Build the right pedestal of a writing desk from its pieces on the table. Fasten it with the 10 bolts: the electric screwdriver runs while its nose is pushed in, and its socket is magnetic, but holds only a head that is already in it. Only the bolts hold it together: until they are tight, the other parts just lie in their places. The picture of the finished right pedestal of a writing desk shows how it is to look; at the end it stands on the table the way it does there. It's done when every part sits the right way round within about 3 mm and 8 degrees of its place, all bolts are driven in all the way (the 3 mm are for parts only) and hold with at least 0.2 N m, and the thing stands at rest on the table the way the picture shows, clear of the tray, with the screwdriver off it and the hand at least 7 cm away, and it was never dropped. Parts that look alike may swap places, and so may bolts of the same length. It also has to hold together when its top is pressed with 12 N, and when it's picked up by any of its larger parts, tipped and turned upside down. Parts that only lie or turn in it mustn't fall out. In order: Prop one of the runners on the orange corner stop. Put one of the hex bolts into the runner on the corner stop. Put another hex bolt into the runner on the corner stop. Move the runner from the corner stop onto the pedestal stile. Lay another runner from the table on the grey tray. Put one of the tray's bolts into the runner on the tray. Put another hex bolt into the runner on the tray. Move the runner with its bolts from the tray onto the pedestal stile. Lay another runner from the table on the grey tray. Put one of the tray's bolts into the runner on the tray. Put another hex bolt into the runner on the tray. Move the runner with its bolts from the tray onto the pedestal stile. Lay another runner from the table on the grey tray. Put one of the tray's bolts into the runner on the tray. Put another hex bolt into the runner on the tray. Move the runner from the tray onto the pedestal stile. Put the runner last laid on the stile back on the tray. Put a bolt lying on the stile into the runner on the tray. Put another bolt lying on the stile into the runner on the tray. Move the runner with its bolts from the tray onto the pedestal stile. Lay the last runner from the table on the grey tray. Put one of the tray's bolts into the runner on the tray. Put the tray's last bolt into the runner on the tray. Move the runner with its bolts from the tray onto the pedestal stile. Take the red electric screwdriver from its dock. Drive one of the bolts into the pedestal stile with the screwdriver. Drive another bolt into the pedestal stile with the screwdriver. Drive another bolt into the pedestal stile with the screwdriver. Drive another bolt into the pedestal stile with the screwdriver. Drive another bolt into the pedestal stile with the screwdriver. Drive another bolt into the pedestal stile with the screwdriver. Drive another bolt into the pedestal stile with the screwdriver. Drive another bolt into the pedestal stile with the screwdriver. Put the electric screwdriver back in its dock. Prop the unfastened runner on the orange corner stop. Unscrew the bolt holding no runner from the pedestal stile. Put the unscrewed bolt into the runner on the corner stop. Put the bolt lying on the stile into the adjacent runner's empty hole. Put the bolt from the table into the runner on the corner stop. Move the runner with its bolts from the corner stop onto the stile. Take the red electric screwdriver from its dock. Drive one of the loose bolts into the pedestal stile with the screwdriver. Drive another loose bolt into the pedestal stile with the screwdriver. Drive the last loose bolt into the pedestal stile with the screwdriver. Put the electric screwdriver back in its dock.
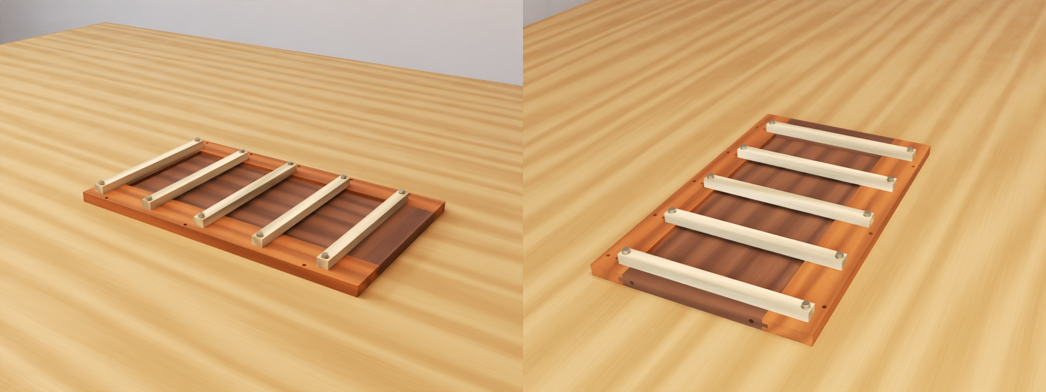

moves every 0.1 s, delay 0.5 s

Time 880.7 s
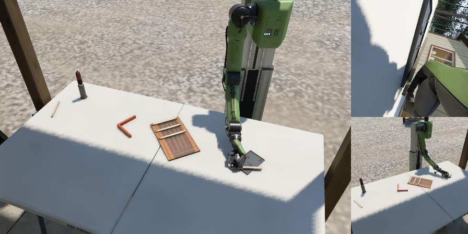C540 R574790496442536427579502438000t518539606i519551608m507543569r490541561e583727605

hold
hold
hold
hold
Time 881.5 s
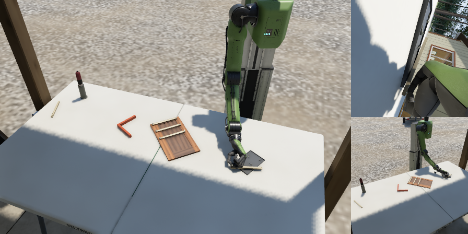C540 R574790496442536427579502438000t518539606i519551608m507543569r490541561e583727605

hold
hold
Rt500502500
hold
hold
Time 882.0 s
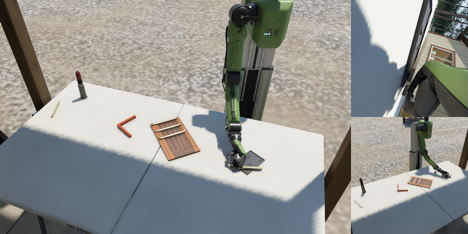C540 R574790496442536427579502438000t518539606i519551608m507543569r490541561e583727605

Ri500497498
R500501500t500502499
hold
hold
Rt500501499i500499499
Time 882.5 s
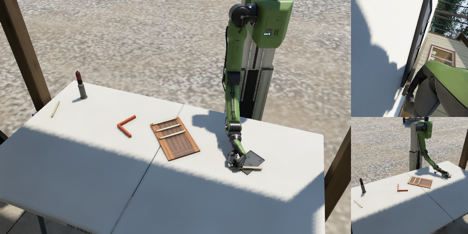C540 R574790496442536427579502438000t518539606i519551608m507543569r490541561e583727605

Rt500499500i500501500
Rt500498500i500502500
Rt500497500i499503500
Rt500499500
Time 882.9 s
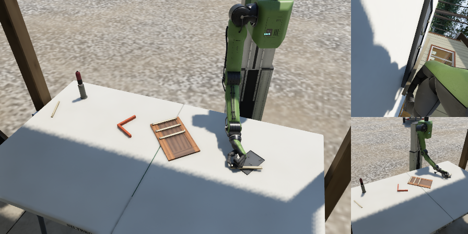C540 R574791496442536427579502438000t518539606i519551608m507543569r490541561e583727605

Ri500502500
Rt500501500
hold
hold
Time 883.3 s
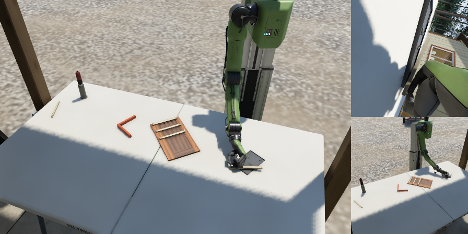C540 R574791496442536427579502438000t518537606i519553608m507543569r490541561e583727605

R500500501
R500500502
Rt500499500
R500499501t500498500i499502500
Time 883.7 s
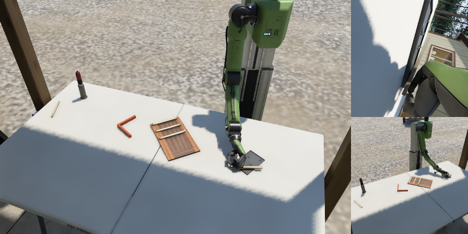C540 R574791496442536427579502438000t518537606i519555608m507543569r490541561e583727605

Ri499503500m500500501r500500501
hold
Ri500502500
Rt500498500i500503500m500500502r500499502
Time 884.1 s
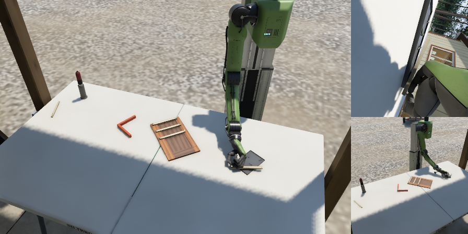C540 R574791497442536427579502438000t518537606i519555608m507543569r490541561e583727605

R500499501r500499503
R500496502m500500502
R500494505m499500503r500500502
R501488506
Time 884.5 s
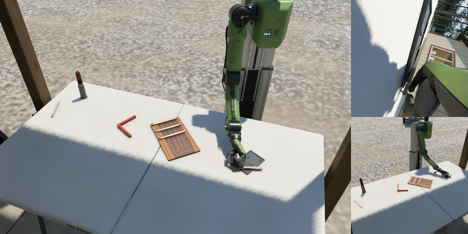C540 R574791497442536427579502438000t518536606i518558608m507543569r490541562e583727606

R501483507r500500501
R501485505
hold
Rm500500501
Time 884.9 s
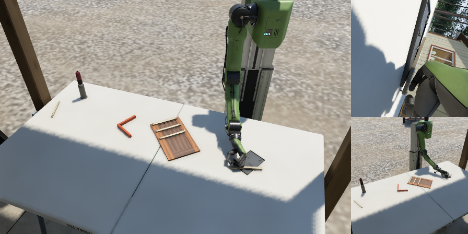C540 R574789498442536427579502438003t518534606i518560608m507543572r490540565e583728608

hold
hold
hold
hold
